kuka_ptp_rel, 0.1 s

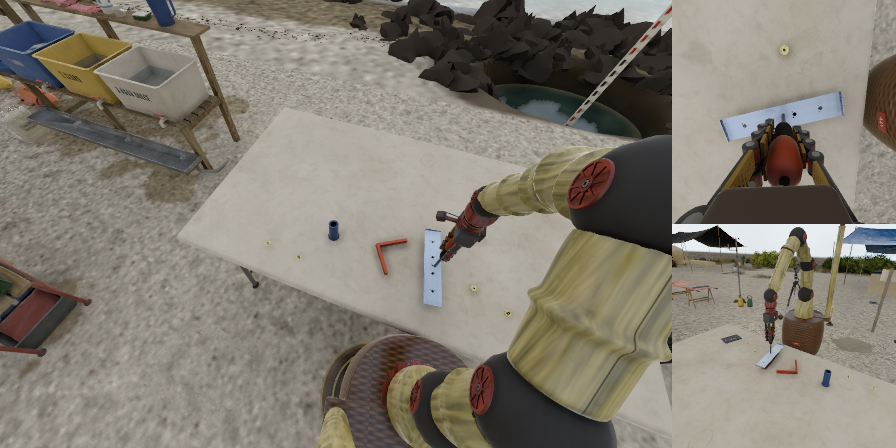R joints 14 5 32 109 0 34 89, 467 -106 173, -1 1 -100, -97 23 1, 31. Torso joints 224. Base. Camera 44 201 942, 52 8 -85, 16 -99 0

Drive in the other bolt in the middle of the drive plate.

GRIP(15.4)
